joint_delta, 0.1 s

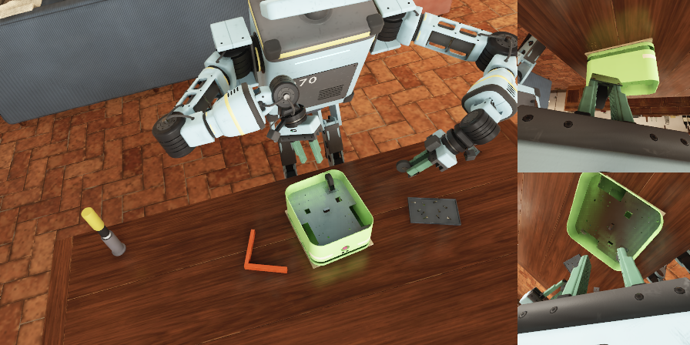R joints 109 44 -72 134 77 -91 -50, 413 -124 1047, 36 20 -91, -59 -71 -39, 41. L joints 97 54 -80 100 119 -67 -80, 466 163 949, -17 -67 -72, 91 -40 15, 19. Torso joints 438. Base. Camera 1095 -323 1862, -64 5 -77, 23 97 -13

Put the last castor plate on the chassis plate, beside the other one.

R509479490499487512362496 L504454512505505520512481 B500500500
